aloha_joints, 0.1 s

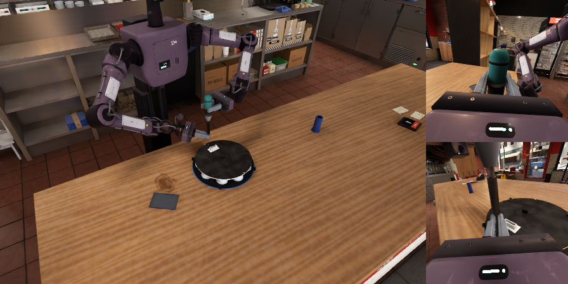R joints 52 48 -123 114 57 -15 -134, 437 -32 103, 78 61 -16, 61 -79 -1, 5. L joints 78 50 -111 106 18 40 -108, 441 -36 271, -7 -100 5, -100 7 0, 36. Torso joints 715. Base. Camera 1197 -748 928, -55 54 -64, 70 71 0
[1.369, 0.877, -1.943, 1.847, 0.318, 0.693, -1.877, 0.32, 0.899, 0.841, -2.140, 1.983, 0.987, -0.256, -2.332, 0.04, 0.715, 0.000, 0.000, 0.000]

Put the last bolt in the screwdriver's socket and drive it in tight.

[1.368, 0.877, -1.944, 1.846, 0.318, 0.693, -1.877, 0.01, 0.905, 0.849, -2.138, 1.996, 0.985, -0.254, -2.335, 0.00, 0.716, 0.000, 0.000, 0.000]
